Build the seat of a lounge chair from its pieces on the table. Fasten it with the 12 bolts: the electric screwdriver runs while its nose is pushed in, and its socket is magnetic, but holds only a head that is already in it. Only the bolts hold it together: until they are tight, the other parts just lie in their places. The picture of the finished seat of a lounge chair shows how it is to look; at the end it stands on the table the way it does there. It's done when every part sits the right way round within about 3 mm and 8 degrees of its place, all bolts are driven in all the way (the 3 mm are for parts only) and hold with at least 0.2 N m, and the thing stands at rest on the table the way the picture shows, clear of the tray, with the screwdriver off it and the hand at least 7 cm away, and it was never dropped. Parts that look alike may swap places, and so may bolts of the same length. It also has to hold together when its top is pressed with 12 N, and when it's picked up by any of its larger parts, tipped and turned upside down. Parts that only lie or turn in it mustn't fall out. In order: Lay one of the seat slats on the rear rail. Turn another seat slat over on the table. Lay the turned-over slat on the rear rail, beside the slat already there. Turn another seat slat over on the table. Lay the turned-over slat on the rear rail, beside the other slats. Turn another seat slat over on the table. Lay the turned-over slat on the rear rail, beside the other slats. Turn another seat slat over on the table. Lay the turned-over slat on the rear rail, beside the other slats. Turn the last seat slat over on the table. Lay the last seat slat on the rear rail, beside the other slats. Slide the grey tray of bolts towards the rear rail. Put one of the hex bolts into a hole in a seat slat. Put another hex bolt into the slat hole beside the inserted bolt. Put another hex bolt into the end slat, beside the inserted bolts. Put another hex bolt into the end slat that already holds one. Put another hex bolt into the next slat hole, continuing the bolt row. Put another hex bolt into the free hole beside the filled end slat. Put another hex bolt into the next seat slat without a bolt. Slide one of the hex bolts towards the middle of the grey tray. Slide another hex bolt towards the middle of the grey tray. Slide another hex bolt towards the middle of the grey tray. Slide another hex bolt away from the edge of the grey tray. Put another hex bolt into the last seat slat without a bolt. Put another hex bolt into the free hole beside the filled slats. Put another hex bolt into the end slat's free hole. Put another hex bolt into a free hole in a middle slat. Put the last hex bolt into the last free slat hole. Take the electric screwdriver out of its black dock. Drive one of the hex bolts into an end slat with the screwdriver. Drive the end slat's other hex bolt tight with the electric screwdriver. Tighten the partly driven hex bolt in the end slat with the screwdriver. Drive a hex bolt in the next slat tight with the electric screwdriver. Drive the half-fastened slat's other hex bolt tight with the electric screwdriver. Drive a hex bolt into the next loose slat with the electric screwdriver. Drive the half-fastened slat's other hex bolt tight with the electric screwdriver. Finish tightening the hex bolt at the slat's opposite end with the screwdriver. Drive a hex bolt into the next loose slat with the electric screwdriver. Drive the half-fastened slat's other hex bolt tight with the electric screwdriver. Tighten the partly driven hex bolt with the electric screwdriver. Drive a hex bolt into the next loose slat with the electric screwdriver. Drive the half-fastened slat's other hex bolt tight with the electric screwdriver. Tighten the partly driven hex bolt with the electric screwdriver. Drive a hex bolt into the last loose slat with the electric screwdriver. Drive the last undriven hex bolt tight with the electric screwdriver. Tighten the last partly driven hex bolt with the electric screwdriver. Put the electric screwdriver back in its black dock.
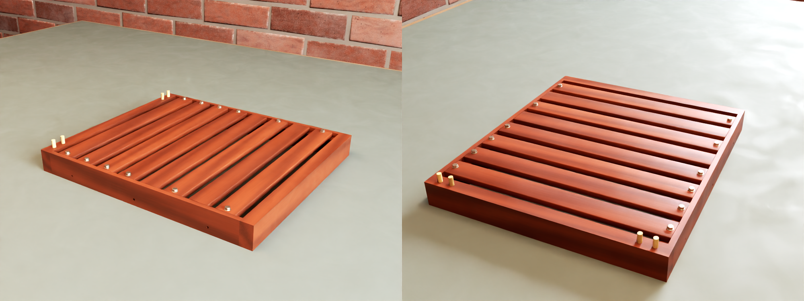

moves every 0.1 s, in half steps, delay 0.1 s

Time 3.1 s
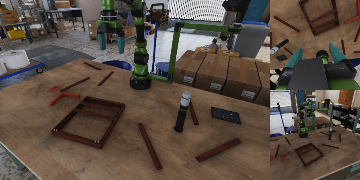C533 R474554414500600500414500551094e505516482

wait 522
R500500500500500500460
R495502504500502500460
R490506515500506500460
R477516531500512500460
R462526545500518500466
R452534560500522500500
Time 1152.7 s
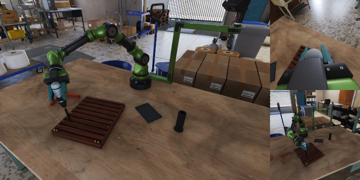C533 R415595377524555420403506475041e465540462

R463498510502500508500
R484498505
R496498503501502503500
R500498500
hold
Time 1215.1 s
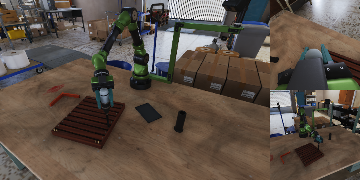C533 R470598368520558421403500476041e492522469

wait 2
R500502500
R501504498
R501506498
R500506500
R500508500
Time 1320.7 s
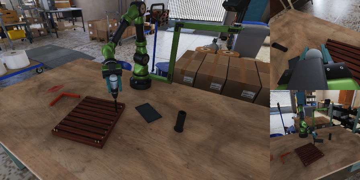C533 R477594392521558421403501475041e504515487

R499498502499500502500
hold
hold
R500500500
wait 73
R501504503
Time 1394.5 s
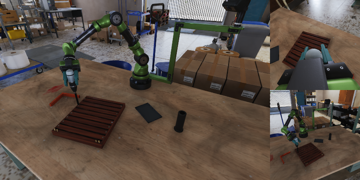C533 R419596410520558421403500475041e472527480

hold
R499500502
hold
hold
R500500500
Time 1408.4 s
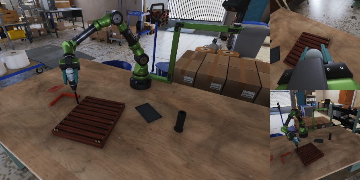C533 R419594411520558421403500475041e472527481

hold
R501500498
hold
R502500501
hold
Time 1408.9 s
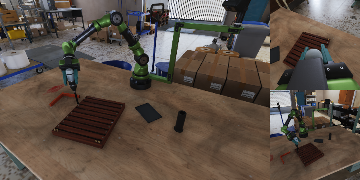C533 R419595410520558421403500475041e472527480

R499500502e502500492
R499502502
R500502500
hold
R500500500
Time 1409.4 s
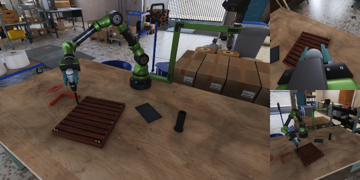C533 R419596410520558421403500475041e472527479

hold
hold
hold
hold
hold
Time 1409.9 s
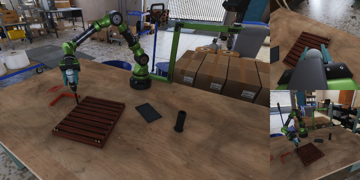C533 R419596410520558421403500475041e472527479

hold
hold
hold
hold
hold
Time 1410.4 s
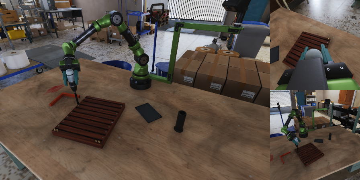C533 R419596410520558421403500475041e472527479

hold
hold
R501500503
hold
R499500502
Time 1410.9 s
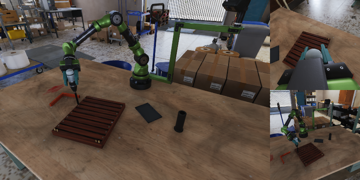C533 R419596411520558421403500475041e472527479

R498500499
R497502501
hold
hold
R502500501
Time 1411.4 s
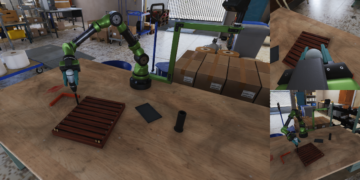C533 R418597411520558421403500475041e472527479

hold
R500498500
hold
hold
hold
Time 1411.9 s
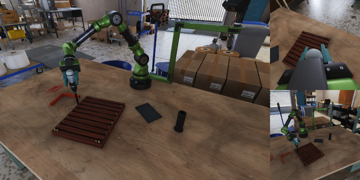C533 R419597411520558421403500475041e472527479

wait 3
R500500500
hold
R500500500
R500502500
R500504500
hold
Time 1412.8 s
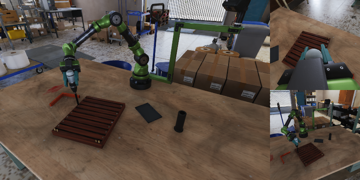C533 R419597411520558421403500475041e472527479

R503504499
R502506501
R500506500
R500506500
R500506500
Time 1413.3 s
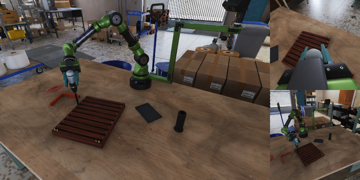C533 R419598411520558421403500475041e472527479

hold
R500506500
R500508500
hold
hold
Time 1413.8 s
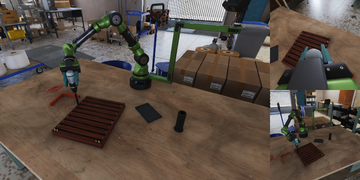C533 R419598411520558421403500475041e471528479

R501506498
hold
hold
hold
R503504499
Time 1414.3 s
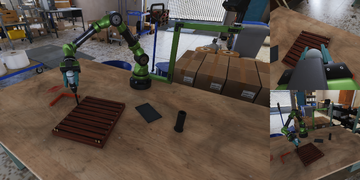C533 R419598410520559421403500475041e471528479

hold
hold
hold
hold
R500502500
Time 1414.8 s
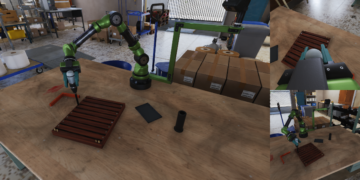C533 R419598410520559421403500475041e472527479

R500500500
R499500502
R501498503
hold
hold
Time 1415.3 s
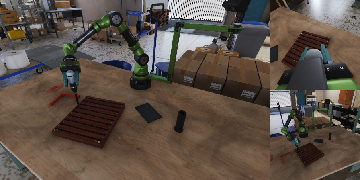C533 R419598411520558421403500475041e472527479

R500498500
hold
hold
hold
hold
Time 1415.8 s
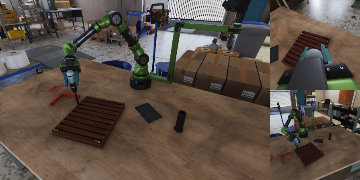C533 R419598411520558421403500475041e472527479

hold
hold
hold
hold
hold
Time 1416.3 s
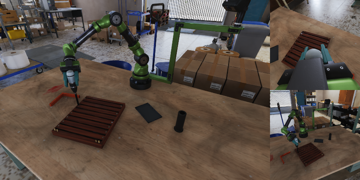C533 R419598411520558421403500475041e472527479

hold
hold
hold
hold
R500500500
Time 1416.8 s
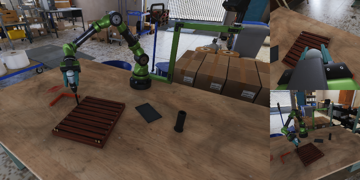C533 R419598411520558421403500475041e472527479

R500504500
hold
R502508501
hold
R503508499
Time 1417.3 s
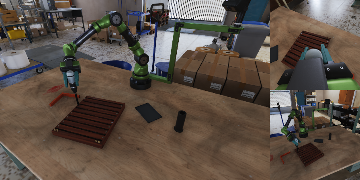C533 R419598411520558421403500475041e472527479

hold
R501506498499500497500
hold
R502506501
hold
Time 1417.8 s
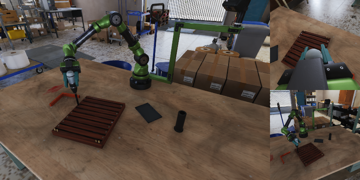C533 R419598411520558421403500475041e471528479

hold
R503508499
hold
hold
hold
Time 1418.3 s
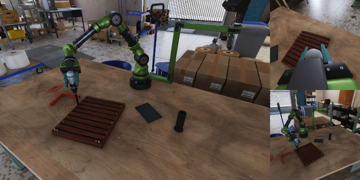C533 R419599411520558421403500475041e471528479

R501508498
hold
hold
hold
hold
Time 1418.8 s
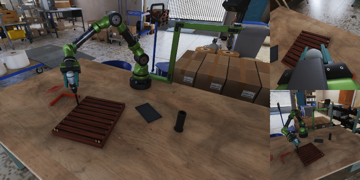C533 R419599411520558421403500475041e471528479

R503508499
hold
R501508498
hold
hold
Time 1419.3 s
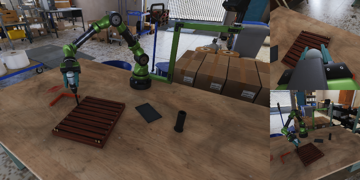C533 R418599410520558421403500475041e471528479

R503508499
hold
R502508501
hold
hold
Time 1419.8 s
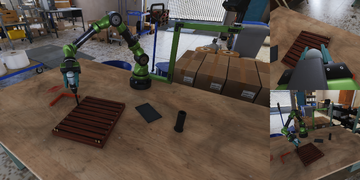C533 R419599411520558421403500475041e471528479

hold
hold
hold
hold
hold
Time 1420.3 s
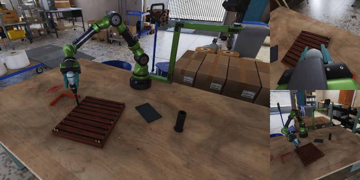C533 R419599411520558421403500475041e471528479

hold
hold
hold
hold
hold
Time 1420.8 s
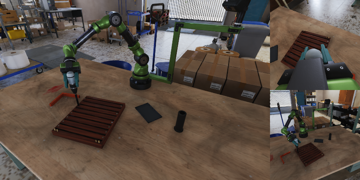C533 R419599411520558421403500475041e471528479

hold
hold
R503504499
R503502499
R503502499500500500500
R507500499501500503500
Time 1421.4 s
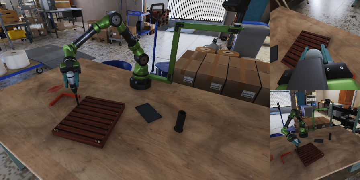C533 R419599411520558421403500475041e471528479

R516504495503500511500
R528510490508500518500
R537512486512500524500
R542516486512500529500
R540516485512500529500
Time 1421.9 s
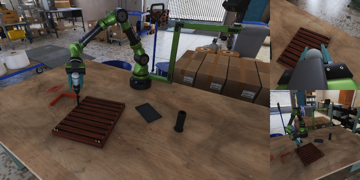C533 R425600408509566425404484475041e479523479

R535514485513500527500
R526506489508500518500
R517496493504500509500
R517486493
R525482491499498497500
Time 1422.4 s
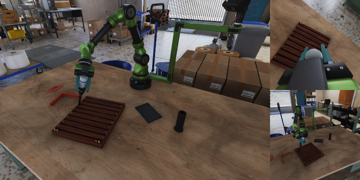C533 R433602405496572431409469474041e490519481

R547482484497500489500
R569484480495500484500
R583484476492500482500
R588486475491500479500
R587486476491500479500
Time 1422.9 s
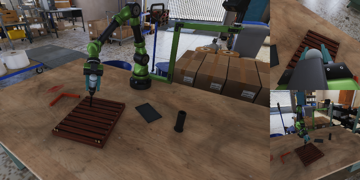C533 R450598400505568427405480475041e496517483

R587486476491498479500
R585484477492498480500
R580482477492500480500
R563486484495500484500
R541492490497500489500
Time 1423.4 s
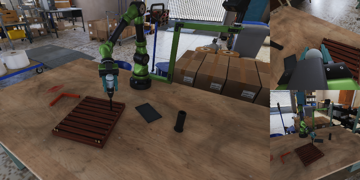C533 R474594393518559422403497476041e504515487

R519494494
R505498498
hold
hold
hold
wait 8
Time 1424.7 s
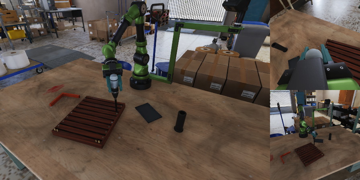C533 R478594392520558421403500476041e505515488

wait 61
R499500502
R501506503
R501512503
R502514501
R500510500
R500506500
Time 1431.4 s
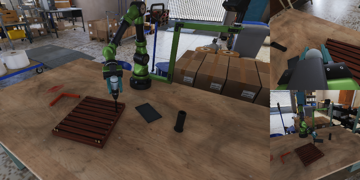C533 R478596393520558421403500476041e504515487

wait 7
R502500501
hold
R502500501
hold
hold
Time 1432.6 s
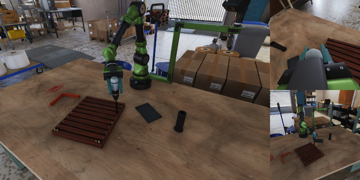C533 R478597393520558421403500476041e504515486

R500500500
hold
hold
hold
R500502500
